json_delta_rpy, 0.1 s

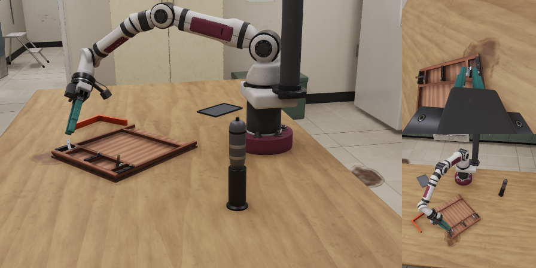R 557 -53 829, 24 64 -73, 46 -74 -50, 13. Camera 360 1285 1254, -13 -94 -33, -99 14 -2

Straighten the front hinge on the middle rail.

{"arm": {"position": {"x": -0.1, "y": 0.0, "z": -1.1}, "rotation": {"roll": 0.0, "pitch": 0.0, "yaw": -0.5}, "grip": 0.24}}
